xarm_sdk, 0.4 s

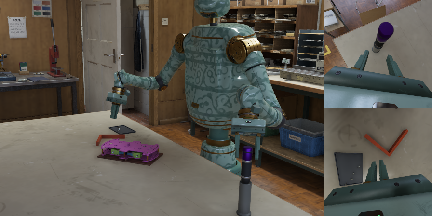R 435 -346 106, 29 14 -95, 87 38 32, 9. L 349 611 181, 36 42 -84, 77 -64 0, 52. Base. Camera 1194 1558 626, -47 -85 -23, -88 48 1
right.set_servo_cartesian([434.8, -345.8, 106.5, 161.5, -0.8, 113.8])
right.set_gripper_position(68)
left.set_servo_cartesian([349.5, 611.1, 181.3, 179.7, -33.3, 50.2])
left.set_gripper_position(400)
base.move(0.0, 0.0, 0.0)

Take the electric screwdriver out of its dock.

right.set_servo_cartesian([435.0, -345.7, 106.4, 161.5, -0.8, 113.8])
right.set_gripper_position(73)
left.set_servo_cartesian([372.1, 638.1, 168.6, 179.7, -33.2, 50.3])
base.move(0.0, 0.1, 0.0)
